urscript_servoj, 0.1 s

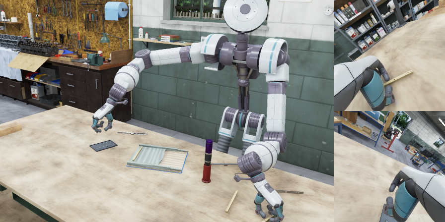R joints 73 74 -76 95 47 -49 58, 704 -556 903, 0 0 -100, 94 -34 0, 7, tips 24 39 133, 27 78 135, 9 54 93. L joints 35 12 -2 84 -28 -93 74, 708 440 760, 2 7 -100, -18 -98 -7, 7, tips 24 -39 133, 26 -78 136, 9 -54 93. Torso joints 526. Base. Camera 1833 665 1608, -78 -53 -33, -57 82 3
servoj([1.2819, 1.2882, -1.3233, 1.6637, 0.8277, -0.8570, 1.0080]) # right
rq_move(240) # right
set_thumb([0.024, 0.039, 0.133]) # right
set_index([0.027, 0.078, 0.135]) # right
set_middle([0.009, 0.054, 0.093]) # right
servoj([0.6095, 0.2085, -0.0265, 1.4730, -0.4902, -1.6208, 1.2907]) # left
rq_move(241) # left
set_thumb([0.024, -0.039, 0.133]) # left
set_index([0.026, -0.078, 0.136]) # left
set_middle([0.009, -0.054, 0.093]) # left
set_torso([0.526])
set_base([0.000, 0.000, 0.0000])

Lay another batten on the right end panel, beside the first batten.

servoj([1.2823, 1.2870, -1.3233, 1.6627, 0.8277, -0.8579, 1.0075]) # right
rq_move(241) # right
servoj([0.6097, 0.2075, -0.0264, 1.4646, -0.4906, -1.6140, 1.2942]) # left
rq_move(242) # left
set_thumb([0.024, -0.041, 0.133]) # left
set_index([0.027, -0.076, 0.136]) # left
